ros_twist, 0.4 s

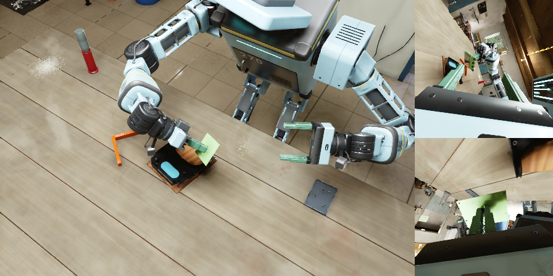R 539 18 192, -39 67 -63, -48 -73 -48, 6. L 437 238 273, 50 -87 0, -45 -26 85, 86. Base. Camera 1036 376 1062, -49 -34 -80, -56 83 -1

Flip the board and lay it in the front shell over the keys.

right_twist: {linear: {x: 0.025, y: -0.088, z: -0.071}, angular: {x: -0.54, y: -0.39, z: 0.10}}
right_gripper: {position: 0.005}
left_twist: {linear: {x: 0.000, y: 0.000, z: 0.000}, angular: {x: 0.00, y: 0.00, z: 0.00}}
left_gripper: {position: 0.086}
cmd_vel: {linear: {x: 0.000, y: 0.000}, angular: {z: 0.000}}
